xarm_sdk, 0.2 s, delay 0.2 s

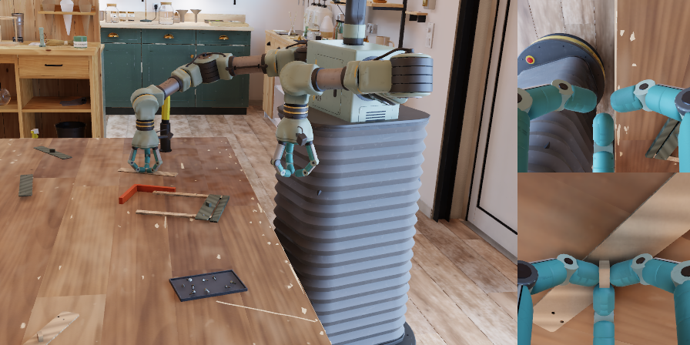R 558 -383 3, 0 0 -100, 37 93 0, 7, tips 0 -12 133, 11 7 133, -9 5 132. L 368 290 176, 0 0 -100, 97 22 0, 14, tips 0 15 133, 13 -8 133, -13 -8 133. Base. Camera 1088 1594 644, -41 -86 -30, -91 42 4
right.set_servo_cartesian([557.5, -382.7, 3.3, -179.9, -0.1, 158.3])
right.set_gripper_position(43)
right.move_thumb(0.0, -11.7, 133.2)
right.move_index(10.8, 6.7, 133.0)
right.move_middle(-9.0, 5.4, 131.6)
left.set_servo_cartesian([367.6, 289.9, 176.2, 179.8, 0.0, 102.9])
left.set_gripper_position(87)
left.move_thumb(0.0, 15.2, 133.0)
left.move_index(13.2, -7.8, 132.9)
left.move_middle(-13.0, -7.8, 132.6)
base.move(0.0, 0.0, 0.0)

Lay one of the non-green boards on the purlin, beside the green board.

right.set_servo_cartesian([557.3, -382.8, 10.6, -179.9, -0.1, 158.3])
right.set_gripper_position(22)
right.move_thumb(0.0, -9.4, 131.7)
right.move_index(8.8, 3.9, 131.8)
right.move_middle(-8.5, 5.3, 131.2)
left.set_servo_cartesian([367.7, 289.8, 176.2, 179.9, 0.0, 102.9])
